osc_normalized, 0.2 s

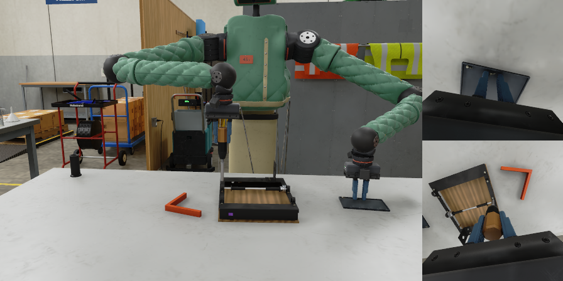R 750 -116 237, -2 0 -100, 0 -100 0, 31. L 667 371 19, 0 0 -100, 8 100 0, 20. Camera 1870 -38 475, -97 -10 -21, -10 99 0

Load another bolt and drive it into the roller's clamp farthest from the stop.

[0.000, 0.000, 0.000, 0.000, 0.000, 0.000, 0.62, 0.001, -0.003, -0.019, 0.000, 0.000, 0.000, 0.64]
